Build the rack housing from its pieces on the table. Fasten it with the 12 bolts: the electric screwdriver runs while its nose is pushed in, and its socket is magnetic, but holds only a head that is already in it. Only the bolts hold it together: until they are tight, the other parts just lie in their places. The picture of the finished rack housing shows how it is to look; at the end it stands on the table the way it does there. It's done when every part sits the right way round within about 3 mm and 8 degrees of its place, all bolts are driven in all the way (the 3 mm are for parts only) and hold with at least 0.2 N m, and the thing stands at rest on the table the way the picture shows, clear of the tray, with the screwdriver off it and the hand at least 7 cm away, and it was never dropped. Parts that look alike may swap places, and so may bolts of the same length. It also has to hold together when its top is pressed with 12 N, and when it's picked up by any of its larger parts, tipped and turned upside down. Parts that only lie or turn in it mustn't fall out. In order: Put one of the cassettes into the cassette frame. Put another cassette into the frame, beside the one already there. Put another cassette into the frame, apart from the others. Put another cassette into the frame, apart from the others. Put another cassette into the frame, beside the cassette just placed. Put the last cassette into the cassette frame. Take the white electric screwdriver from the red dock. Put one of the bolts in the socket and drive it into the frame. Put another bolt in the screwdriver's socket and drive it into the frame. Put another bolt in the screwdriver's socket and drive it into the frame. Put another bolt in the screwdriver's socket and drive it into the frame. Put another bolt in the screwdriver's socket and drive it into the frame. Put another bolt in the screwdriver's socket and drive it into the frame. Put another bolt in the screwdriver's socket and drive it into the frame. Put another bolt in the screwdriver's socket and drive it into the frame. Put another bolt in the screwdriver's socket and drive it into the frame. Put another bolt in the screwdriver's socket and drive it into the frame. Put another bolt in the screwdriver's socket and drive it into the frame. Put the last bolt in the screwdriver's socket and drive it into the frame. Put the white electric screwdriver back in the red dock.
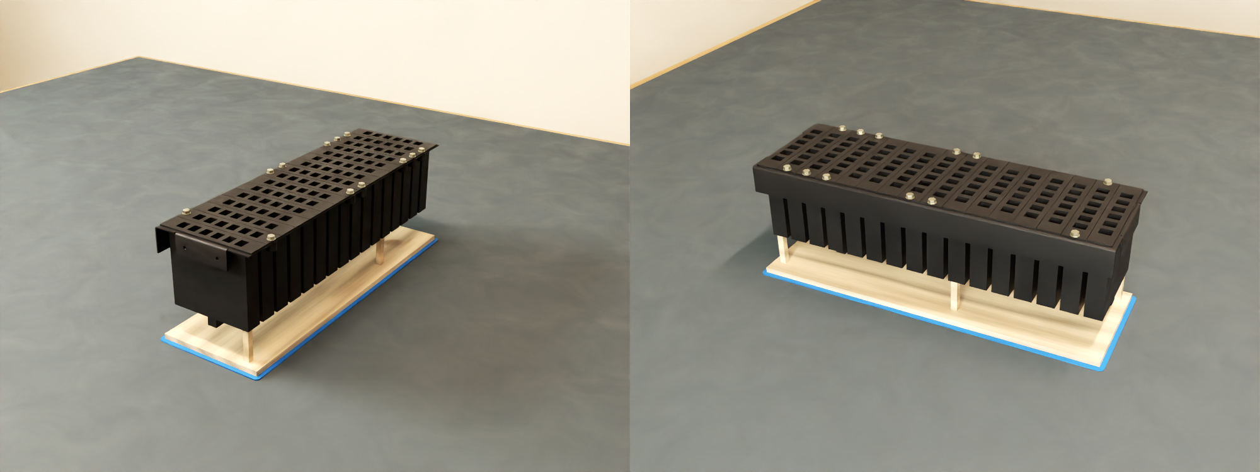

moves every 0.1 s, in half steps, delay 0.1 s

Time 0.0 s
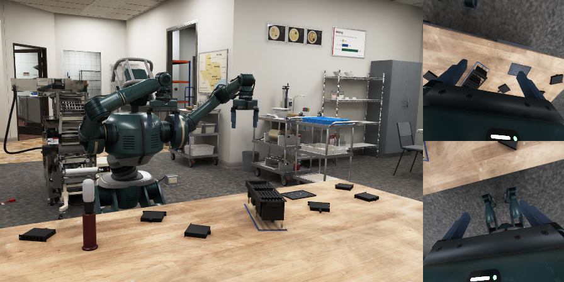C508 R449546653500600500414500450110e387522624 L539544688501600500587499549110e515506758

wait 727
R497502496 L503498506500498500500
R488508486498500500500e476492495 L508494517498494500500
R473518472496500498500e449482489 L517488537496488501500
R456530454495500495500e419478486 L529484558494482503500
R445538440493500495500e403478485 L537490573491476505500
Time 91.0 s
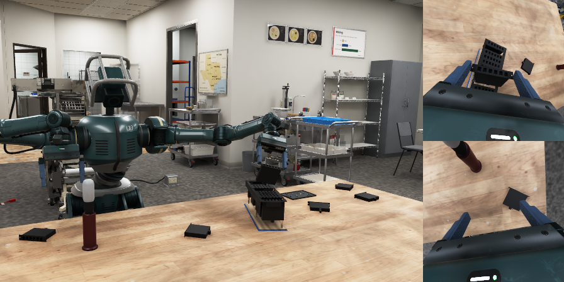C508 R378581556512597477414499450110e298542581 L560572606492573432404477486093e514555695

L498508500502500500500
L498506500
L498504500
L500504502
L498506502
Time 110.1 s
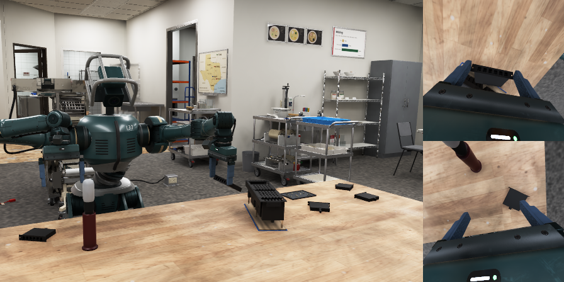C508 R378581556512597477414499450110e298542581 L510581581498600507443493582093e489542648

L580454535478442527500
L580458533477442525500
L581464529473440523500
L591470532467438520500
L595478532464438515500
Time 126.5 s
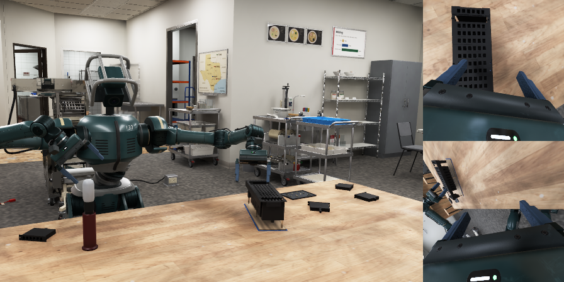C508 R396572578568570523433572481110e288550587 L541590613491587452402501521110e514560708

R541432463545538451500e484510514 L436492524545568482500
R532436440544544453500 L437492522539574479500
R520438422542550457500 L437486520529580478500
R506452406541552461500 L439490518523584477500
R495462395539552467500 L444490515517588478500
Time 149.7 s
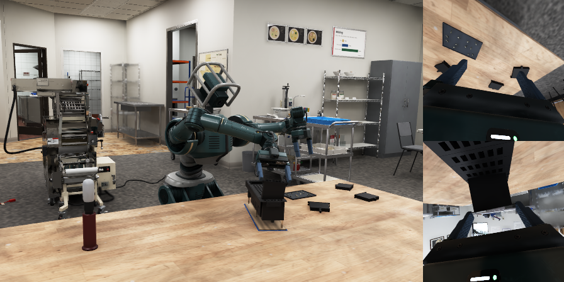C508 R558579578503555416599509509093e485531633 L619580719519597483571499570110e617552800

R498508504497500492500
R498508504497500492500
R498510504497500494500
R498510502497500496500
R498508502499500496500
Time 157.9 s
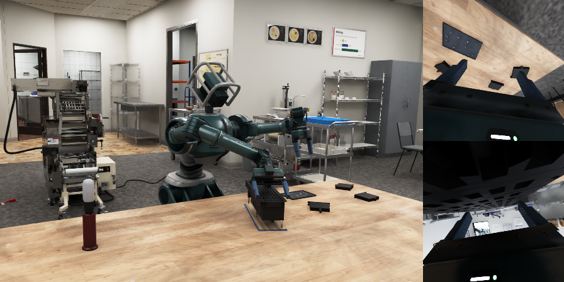C508 R557595579508550414600501510102e483540629 L619581719519597483571499570110e617552800

R495478507510504499500 L501526448497522496500
R490476513520506501500 L503536428495532495500
R481486524538512501500 L505540416493536495500
R473496535553518499500 L504542410491538495500
R468498542557528495500 L502542407490540497500
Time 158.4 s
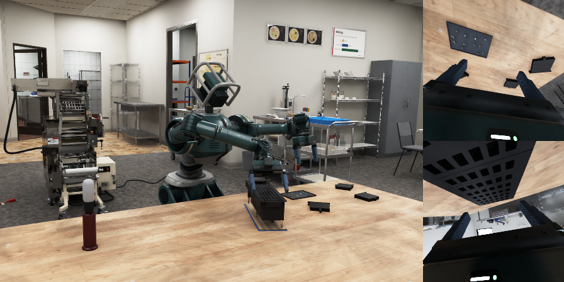C508 R554590582503563423600500504110e481536629 L620588703517595475585499552110e619555790

R466498548557536495500 L500542407490540497500
R465496552554544491500 L500544405488540496500
R463494554550554486500 L500546403488540496500
R463492552545562482500 L500544405488540498500e490522436
R465492552539568481500e467502494 L500542409490540499500
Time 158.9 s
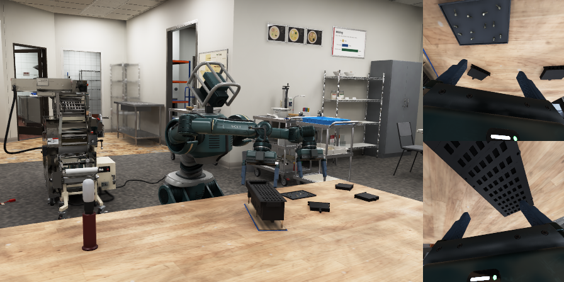C508 R545589596490594466594498467110e477537628 L620600677507592461599499516110e619562773

R465490550531574480500 L499540413490538499500
R470488548523576479500 L498538419490534501500
R470490547517580480500 L500528437492526501500
R468488542513586479500e430500499 L499516460494516499500
R469488540507588481500 L500506482496508499500
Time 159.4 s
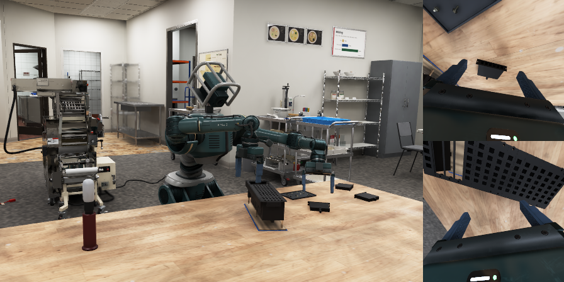C508 R536586610499600498551499414110e464538626 L620611655493589454599500483110e614568755

R471488539504588482500
R471490535500588482500
R472490533498588484500e438498512
R474490529496584483500
R477490525494578485500
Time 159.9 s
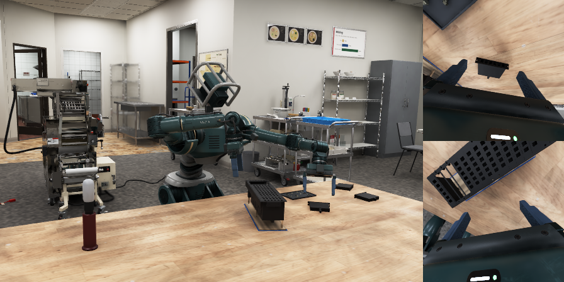C508 R528583620515599493470498405110e445538628 L620612653491588453598499480110e613569753

R482494518495558491500
R489496511497536494500
R496498503498518498500
R498498502500506500500
R500500500
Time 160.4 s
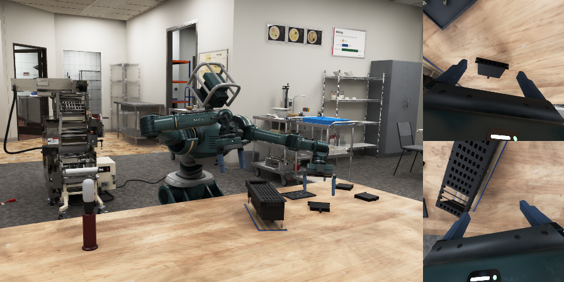C508 R524581624518597481430499429110e439538629 L620612653491588453598499480110e613569753

hold
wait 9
L500500498
L499504496
L497510494
L497522490
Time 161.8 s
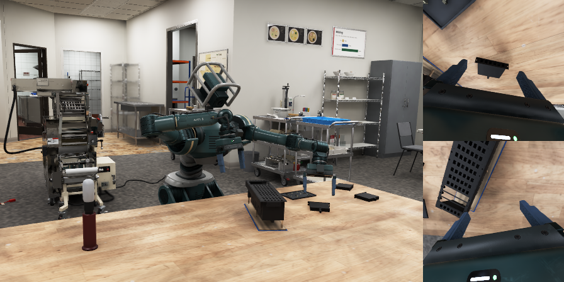C508 R524581624517597481429499429110e440538629 L620612653491588453598499480110e612569752

L496530483498500500493
L496530483
L496526483
L498522488
L497518492
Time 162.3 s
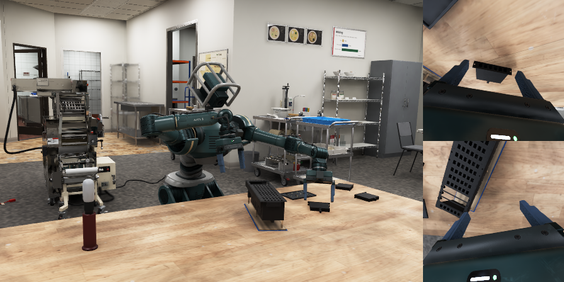C508 R524581624517597481429499429110e440538629 L619619649491588452598499480103e610572749

L499510496
L500504498
hold
hold
L500500500500500500477
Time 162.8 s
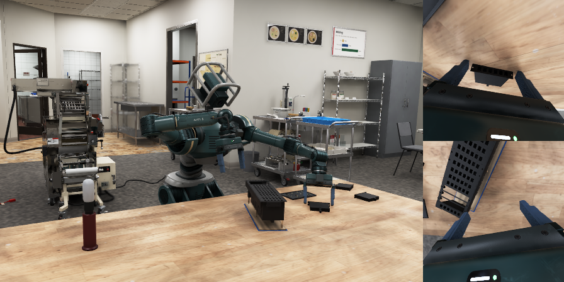C508 R524581624517597481429499429110e440538629 L619622647491587452598499480103e609573747

hold
hold
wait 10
L500498500
L500492500
L498478500500502500500
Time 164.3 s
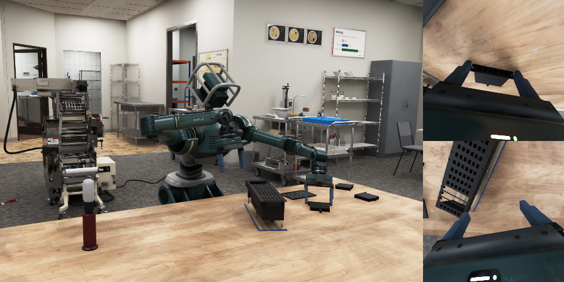C508 R524581624517597481429499429110e440538629 L619622647491588452598499480093e609573747

L492456499502508498500
L484438498508518497500
L472426496515532494500e485446460
L461420493517544490500
L452416494520556484500
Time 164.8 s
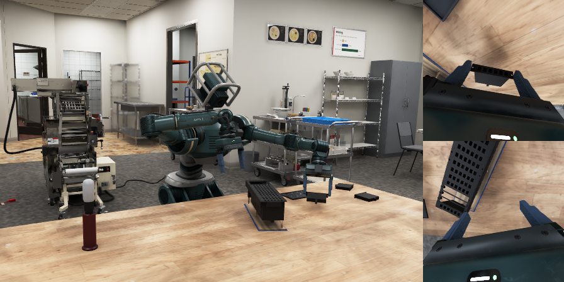C508 R524581624517597481429499429110e440538629 L615609647487591460594498466093e608565743

L446416493523562481500
L447420491521566475500
L447422491518570470500
L447424487512572467500
L447428485509574465500
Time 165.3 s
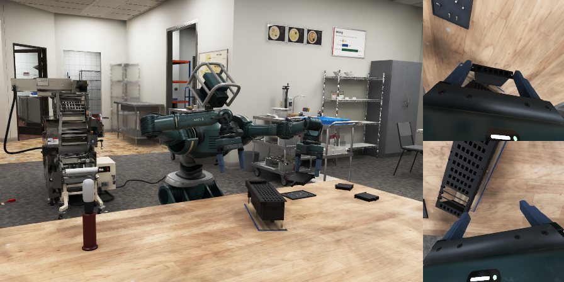C508 R524581624517597481429499429110e440538629 L601586645491599486557494418093e593548724

L446434483503578462500e458450482
L444440481497580463500
L442446478490580464500
L441452474484578468500
L441458472480578471500
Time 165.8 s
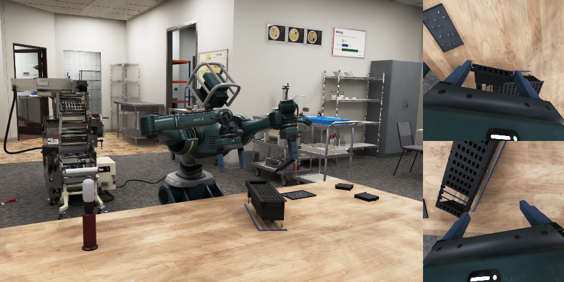C508 R524581624517597481429499429110e440538629 L586569640517597484483487402093e583536720

L439466474475578475500e529486524
L437474474473576478500
L439482474472572484500
L439492474471570490500
L445504477471564494500
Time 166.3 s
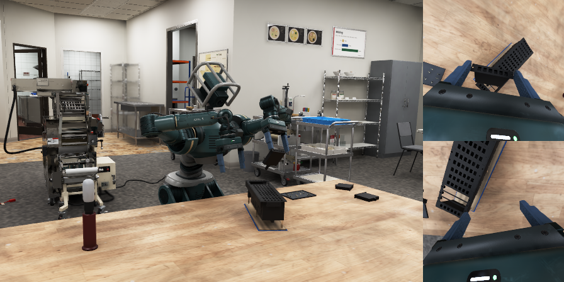C508 R524581624517597481430499429110e440538629 L570561633515585449420480444093e590534726

L454520484476550497500
L469530490484534498500e521534511
L485534494492518499500
L496528499498506502500
L500516500
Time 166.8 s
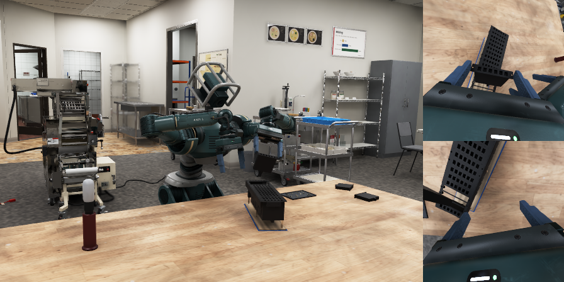C508 R524581624517597481429499429110e440538629 L559566629493573432404477485093e597544730

L502508500
L500504500
hold
hold
hold
hold
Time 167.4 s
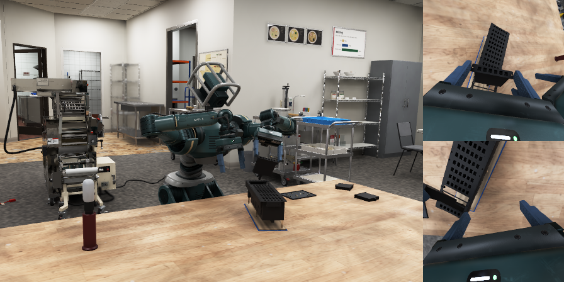C508 R524581624517597481429499429110e440538629 L559569629492573432404476486093e598545730

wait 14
L500502500500500498500
L500506500500502498500
L498510500500502498500
L498512504
L496510503
L498508504
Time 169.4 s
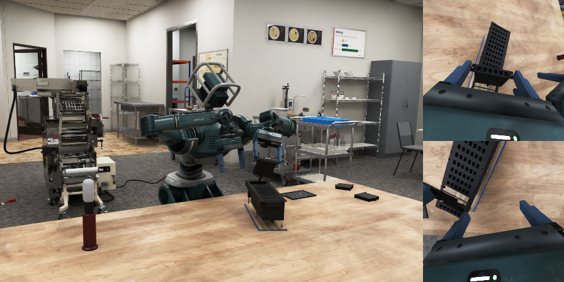C508 R524581624517597481429499429110e440538629 L559571629493573432403478486093e598546730

L498508502
L498508502
L498508502
L498508502
L498506504
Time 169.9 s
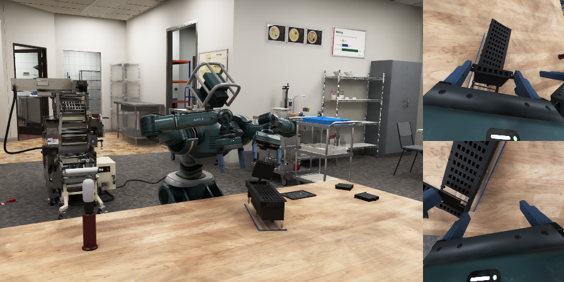C508 R524581624517597481429499429110e440538629 L558573629493573432403478486093e598547730

L497506506
L497508506
L497508506
L497508506
L498508504
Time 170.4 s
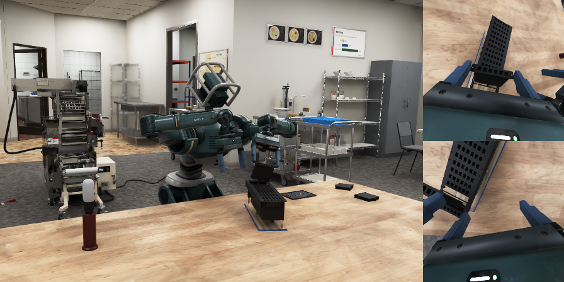C508 R524581624517597481429499429110e440538629 L557575631493573432403478486093e599548731

L498508504
L498506504
L500504502
L500502500
hold
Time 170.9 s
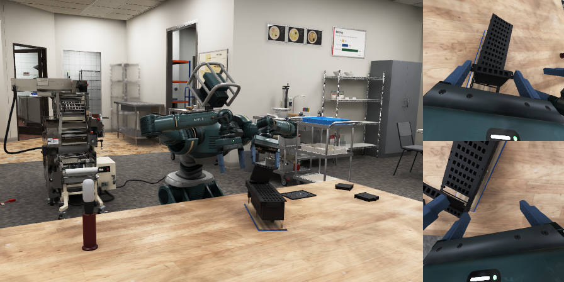C508 R524581624517597481429499429110e440538629 L557577631493573432403478486093e599549731

L500500498
L502500500496500499500
L501500504490500499500
L499498508488502498500
L499498508488502496500
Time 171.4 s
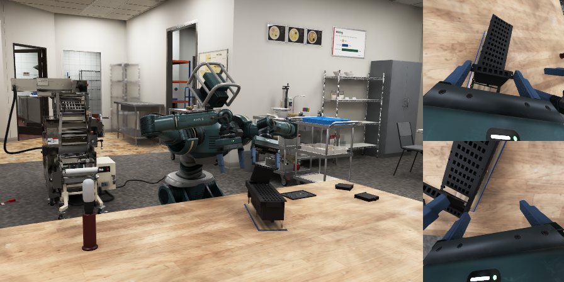C508 R524581624517597481429499429110e440538629 L557578631493571430403478487093e600550732

L499502508488500496500
L497502508488500496500
L497502508489502494500
L497504508489502493500
L495504505491502491500
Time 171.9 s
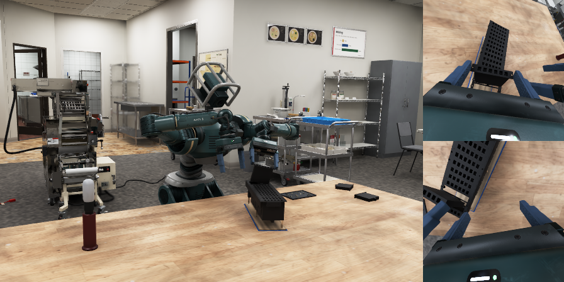C508 R524581624517597481430499429110e440538629 L557578634495563423402480490093e603552735

L495504505493502491500
L495504505493500489500
L495504505493500489500
L496504503493500489500
L496506503495500491500
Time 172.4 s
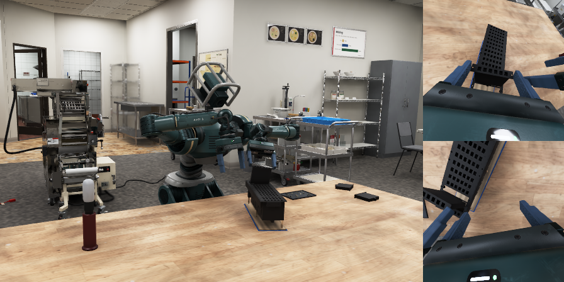C508 R524581624517597481429499429110e440538629 L555579635499557418401489493093e604553736

L496508503497500492500
L496510503497500492500
L496508501497500492500
L496508501497500492500
L498510504497500494500
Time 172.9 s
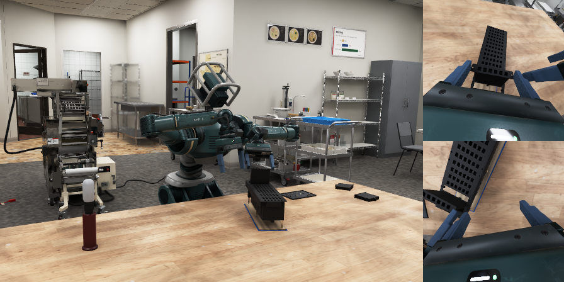C508 R524581624517597481429499429110e440538629 L553581636504554416400496493093e603554735

L498510504497500496500
hold
hold
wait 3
L500500500
L500506500498500498500
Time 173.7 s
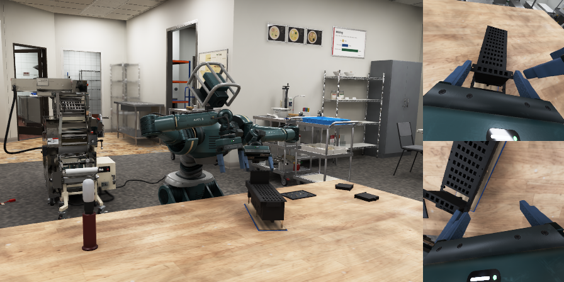C508 R524581624517597481429499429110e440538629 L553583636506552415400499493093e603555735

L500514502
L500526502498500498500
L500536502498500498500
L500542502
L500538500
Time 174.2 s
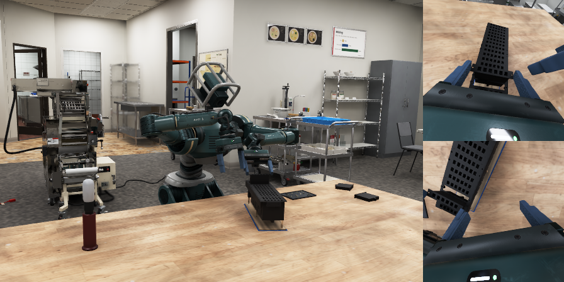C508 R524581624517597481429499429110e440538629 L553588637506551414400501493093e603558735

L500528500
L500516500
L500510500
hold
hold
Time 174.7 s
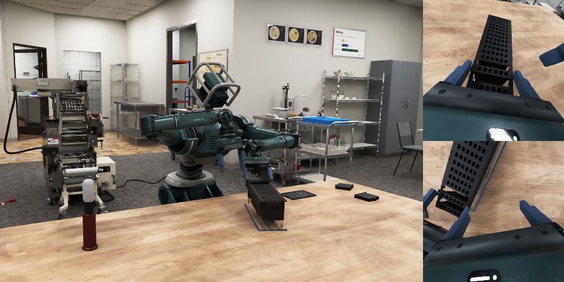C508 R524581624517597481429499429110e440538629 L553594637506551414400501493093e603563735

L500502500500500500514
L500502500500500500509
hold
hold
hold
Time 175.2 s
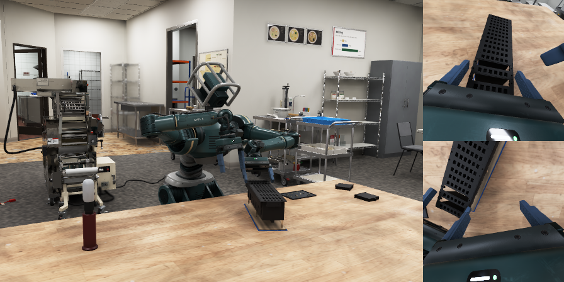C508 R524581624517597481429499429110e440538629 L553595637506551414400501493102e603563735

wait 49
L500494500
L500486500500500500508
L511480506506498501500
L527476512516494502500
L550480523530486504500
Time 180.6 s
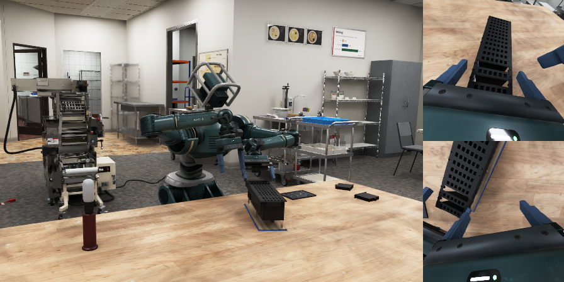C508 R524581624517597481429499429110e440538629 L553592637507552415400501493110e603561735

L574492536544478506500
L589498546549470510500
L592502550549462514500
L590506550546454518500
L590508550542448520500e501480506
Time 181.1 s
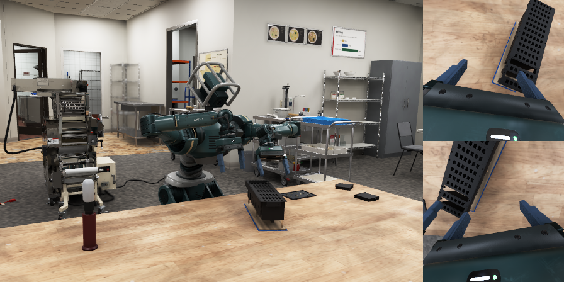C508 R524581624517597481430499429110e440538629 L573590648518581443405499470110e606549739

L592510550536442521500
L591510548529438522500
L589512546525434523500
L589512546521430523500
L587514546515426524500
